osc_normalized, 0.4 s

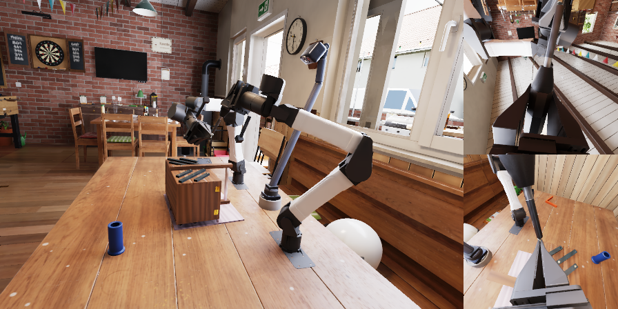R 296 24 325, -26 86 -45, 87 41 27, 1. L 247 55 442, 35 -92 18, 88 39 28, 34. Camera 474 923 483, -28 -93 -24, -96 27 7

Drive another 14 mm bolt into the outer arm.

[-0.006, 0.002, 0.009, 0.008, 0.017, 0.002, 1.00, 0.002, 0.002, 0.001, -0.003, 0.002, 0.003, 0.39]
